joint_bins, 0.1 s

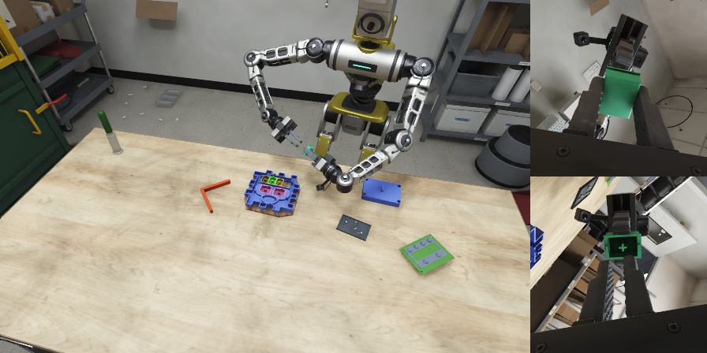R joints 40 73 -83 113 28 28 64, 394 -151 141, 47 88 -9, -67 42 61, 12. L joints 48 4 -53 44 -48 88 36, 427 -85 138, -48 -88 4, 65 -33 68, 30. Torso joints 400. Base. Camera 1387 198 983, -63 -32 -71, -45 89 0

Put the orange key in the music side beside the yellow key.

126 126 128 127 132 130 131 27 128 128 128 128 128 128 128 45 128 128 128 128
